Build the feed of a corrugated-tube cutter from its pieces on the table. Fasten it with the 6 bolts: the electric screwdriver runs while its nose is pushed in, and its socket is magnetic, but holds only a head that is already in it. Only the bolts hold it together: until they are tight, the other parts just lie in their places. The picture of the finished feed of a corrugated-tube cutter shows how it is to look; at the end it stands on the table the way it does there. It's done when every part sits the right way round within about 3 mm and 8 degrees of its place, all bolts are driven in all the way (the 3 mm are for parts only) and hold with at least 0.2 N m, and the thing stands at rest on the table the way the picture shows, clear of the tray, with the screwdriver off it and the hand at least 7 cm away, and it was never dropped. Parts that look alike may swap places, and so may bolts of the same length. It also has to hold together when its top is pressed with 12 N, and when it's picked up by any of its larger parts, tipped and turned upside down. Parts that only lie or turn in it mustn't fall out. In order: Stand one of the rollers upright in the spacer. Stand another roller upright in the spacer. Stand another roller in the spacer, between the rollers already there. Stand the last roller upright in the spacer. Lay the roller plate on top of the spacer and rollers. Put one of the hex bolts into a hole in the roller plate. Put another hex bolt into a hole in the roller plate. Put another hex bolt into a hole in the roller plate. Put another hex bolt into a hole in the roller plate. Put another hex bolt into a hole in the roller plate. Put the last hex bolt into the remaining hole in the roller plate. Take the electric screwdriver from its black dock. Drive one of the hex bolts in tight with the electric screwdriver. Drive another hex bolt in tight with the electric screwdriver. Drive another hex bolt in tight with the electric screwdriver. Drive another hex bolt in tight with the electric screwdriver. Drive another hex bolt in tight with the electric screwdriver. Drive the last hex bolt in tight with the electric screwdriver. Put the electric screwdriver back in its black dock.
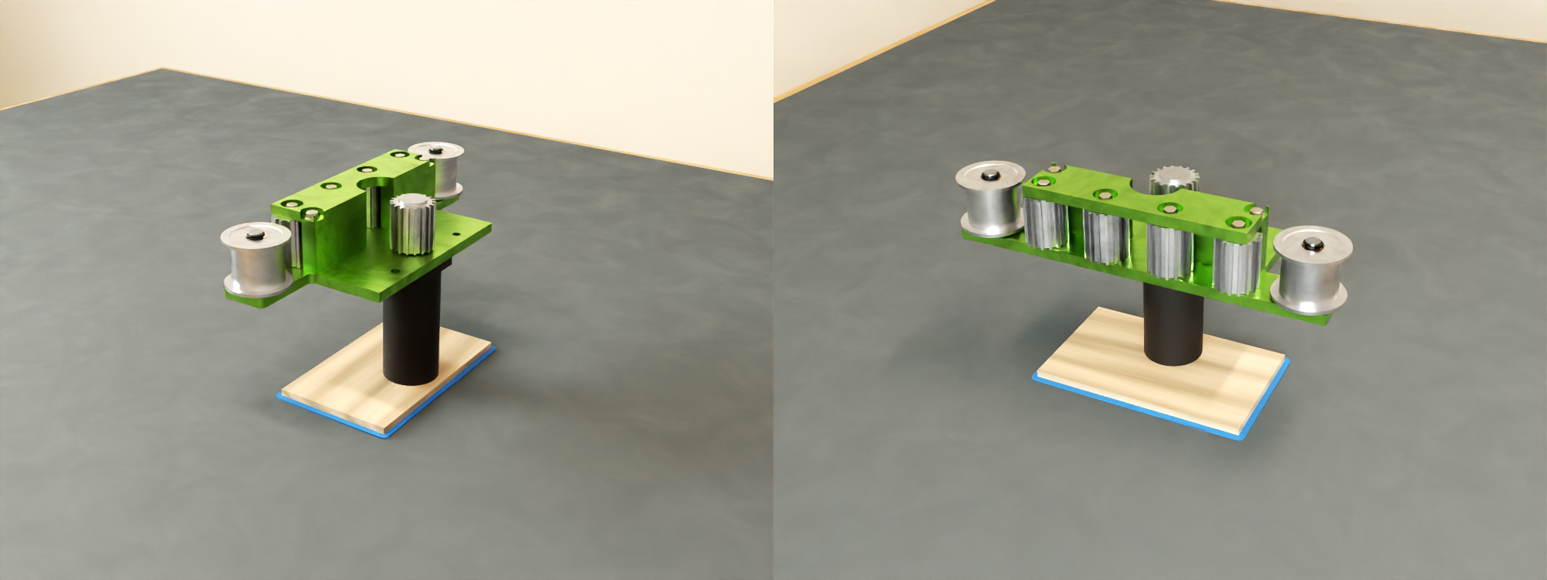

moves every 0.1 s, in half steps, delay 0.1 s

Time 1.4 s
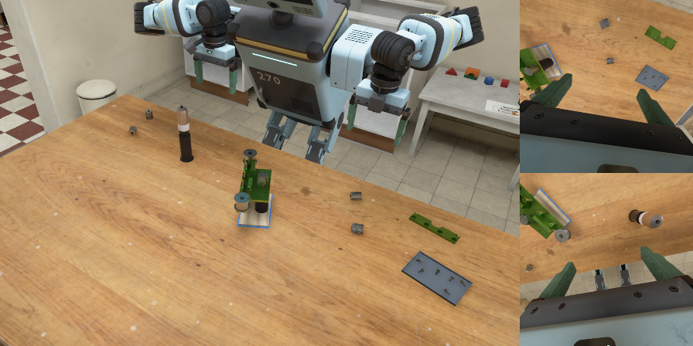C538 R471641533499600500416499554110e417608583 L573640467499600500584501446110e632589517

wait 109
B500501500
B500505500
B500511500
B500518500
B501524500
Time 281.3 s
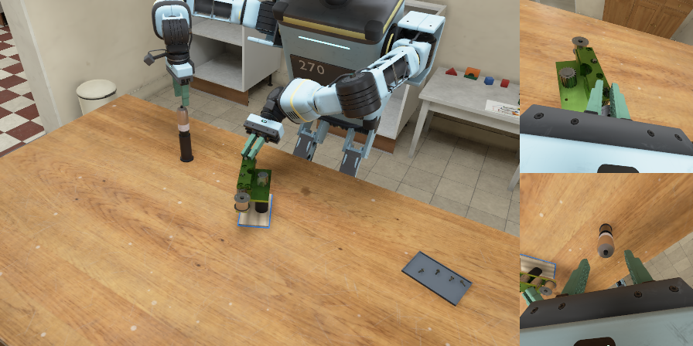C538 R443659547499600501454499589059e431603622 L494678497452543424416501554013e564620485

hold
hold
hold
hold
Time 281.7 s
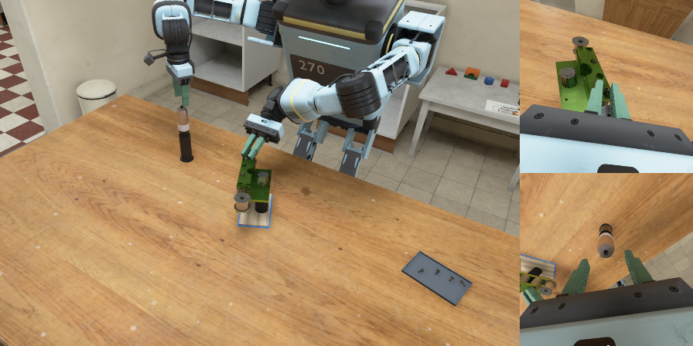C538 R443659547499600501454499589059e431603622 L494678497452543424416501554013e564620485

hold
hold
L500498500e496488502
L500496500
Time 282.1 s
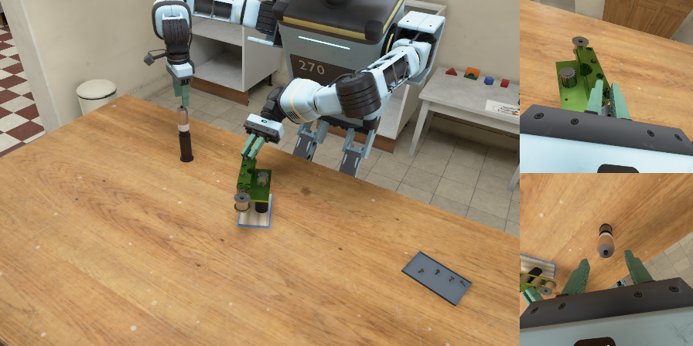C538 R443659547499600501454499589059e431603622 L494678497452543424416501554013e564620485

L500492500504500498500e496476502
L500488500507498497505e496470502
L500486500512494496500e498464503
L501488498519492493500e501462503
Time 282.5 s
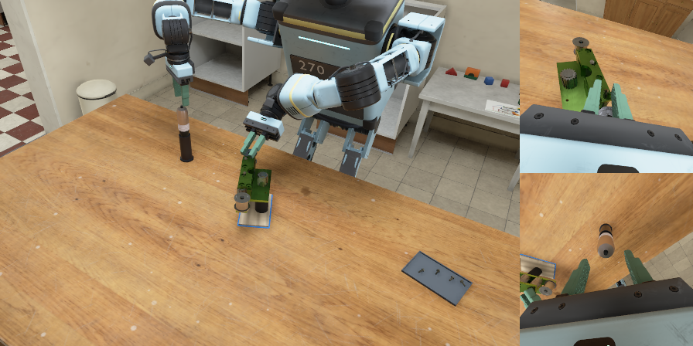C538 R443659547499600501454499589059e431603622 L494676497453546425415500553018e563615485

L499490497524490489500
L500494496527486487500
L500496496530484486500
L499498497531484484505
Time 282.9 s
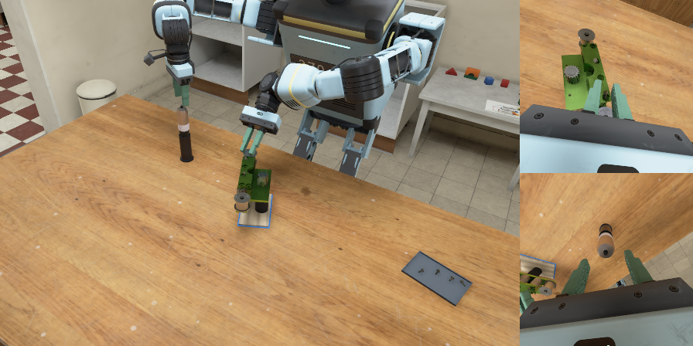C538 R443659547499600501454499589059e431602622 L494674496466566432410498543018e565610484

L499500497531484484500
L498500496528482485497e501500498
L498500496528482485500
L497500501530482483500
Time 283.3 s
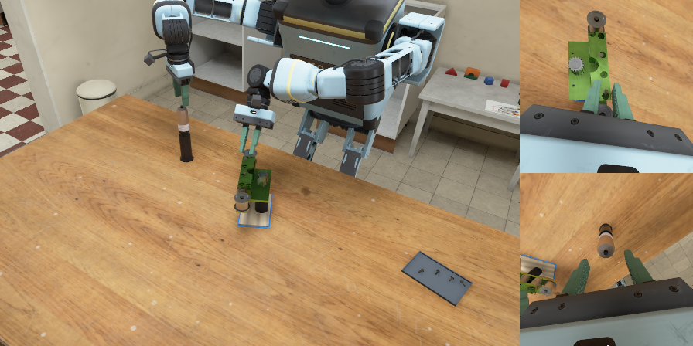C538 R443659547499600501454499589059e431603622 L494674495483583446405501531020e566611483

L498502499527484484500
L500504500523484486500
L500506500519486488500
L500506500514492492500
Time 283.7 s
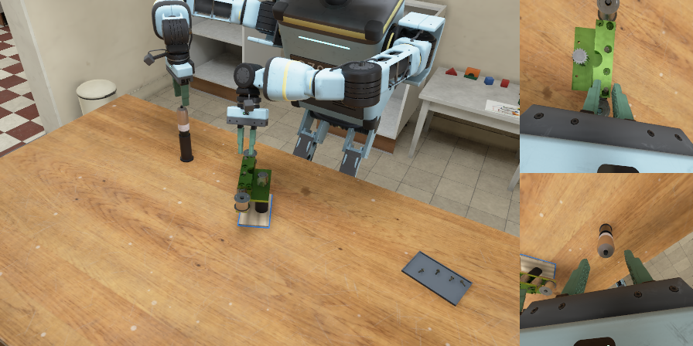C538 R443659547499600501454499589059e431603622 L494675495498592461402507520020e564614485

L500506500508494495500
L500506500504496498500
hold
hold
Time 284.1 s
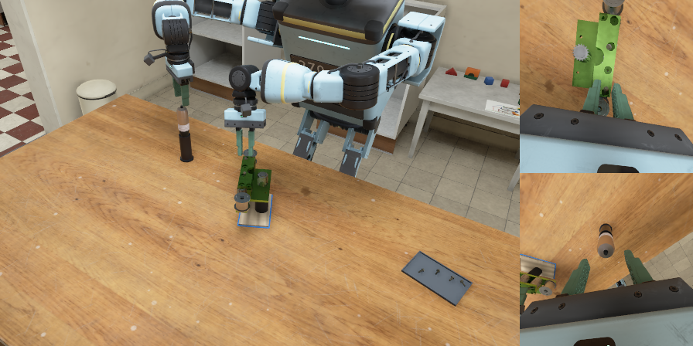C538 R443659547499600501454499589059e431603622 L494676495501594465402508518020e563615485

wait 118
L500502500501500498497
hold
L498506499503498499497
L498510499
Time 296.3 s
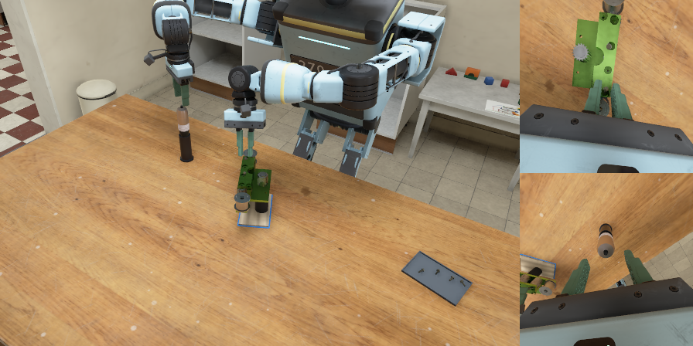C538 R443659547499600501454499589059e431603622 L494676495502594466402509517014e563615485

L501512498503498502500
L501510498
L498510499
L497508501
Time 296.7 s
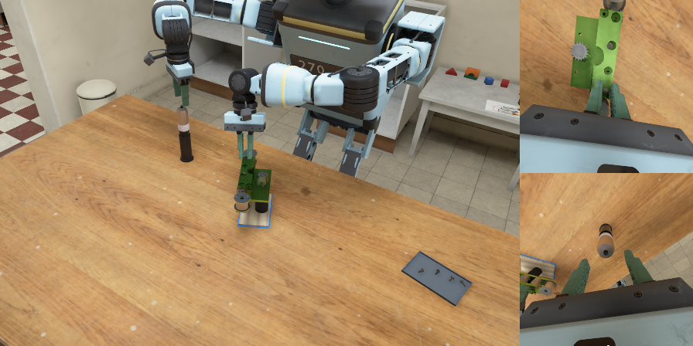C538 R443659547499600501454499589059e431603622 L494678495502595467402507516014e564617485

L500504500
hold
L500500500501500498486
hold
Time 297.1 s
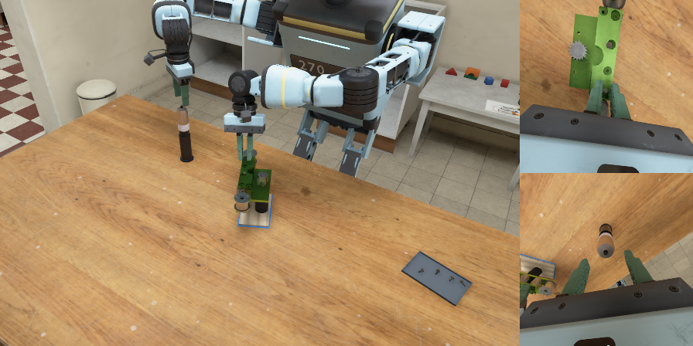C538 R443659547499600501454499589059e431603622 L493679495502595468402508516010e564617485

L500500500500500500500
hold
hold
hold
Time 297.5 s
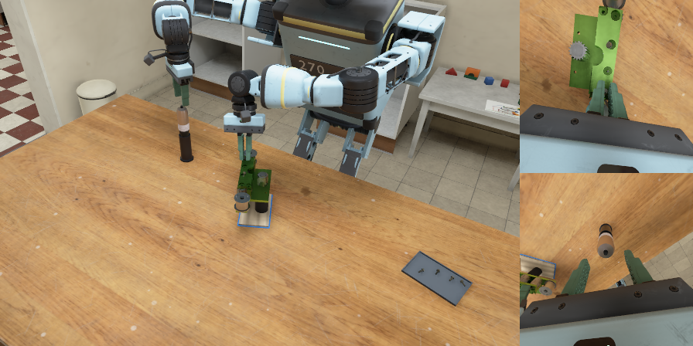C538 R443659547499600501454499589059e431603622 L493679495502595468402508516008e564617485

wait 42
L500500500500500500514
L500500500500500500504
hold
L499502502
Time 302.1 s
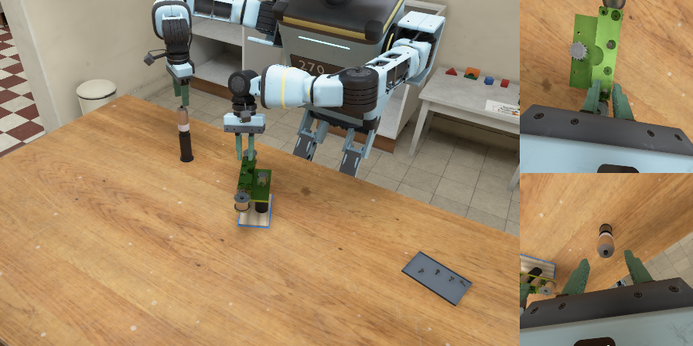C538 R443659547499600501454499589059e431603622 L493679495502595468402508516012e564617485

L500502504
hold
hold
L500500500500500500488
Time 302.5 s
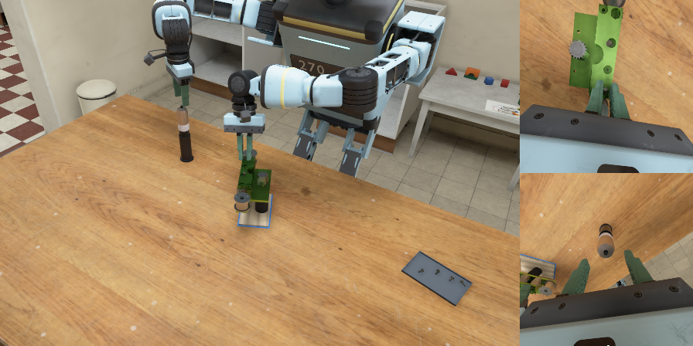C538 R443659547499600501454499589059e431603622 L493679495502595468402508516012e563617485

hold
hold
hold
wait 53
R506496494500498500500 L501496498
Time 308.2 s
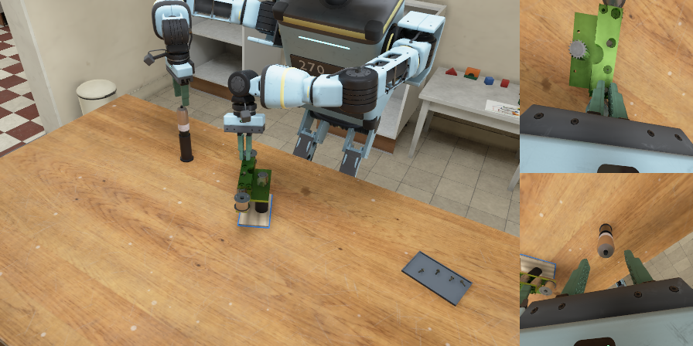C538 R443659547499600501454499589059e431603622 L493679495502595468402508516008e563617485

R512494484500494500500 L501492498
R520490472498490499500 L504486493
R527488460499486497497 L513480487503500499500
R538484448501480498507 L526474478504500500500
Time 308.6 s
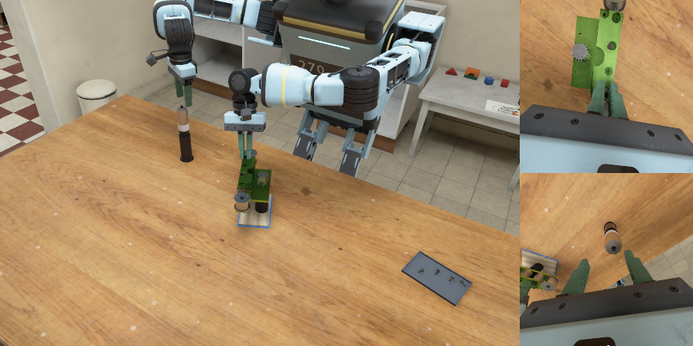C538 R447657541500600500447500585059e431601616 L495677494502595468402508516008e565616484

R545480436500476500505 L537472471504500500500
R553478424498472499500 L549472464507500500500
R558480416498470496500e519478410 L558474461510500499500
R563482415498470496500 L569480454510500499500
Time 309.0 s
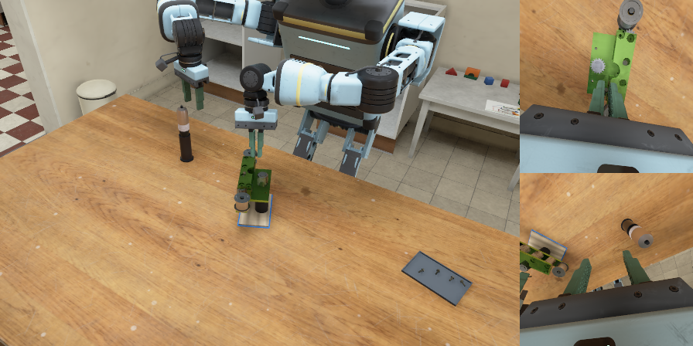C538 R458653525502600500431501572054e433597599 L505670487502596473402507517008e576612476

R565482416498468499500 L580488451510500499500
R564492417498468499500 L589502450512498500500
R562498416497468498503e540496414 L589504450512498500500
R563506419497468498500 L590508451512500500500
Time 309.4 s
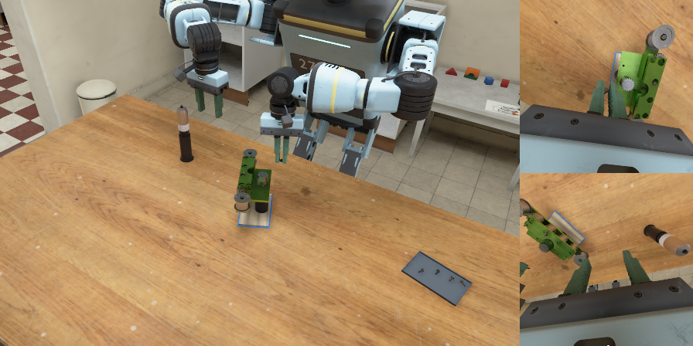C538 R472651507503600500416503554055e441595579 L523670476502598481402505517008e597612468

R562512421497470498497 L589510452510500499500
R558528423499470497500 L592516456512500500500
R555530424497468498500 L589510457512500500500
R551544431497470498500 L589508457510500499500
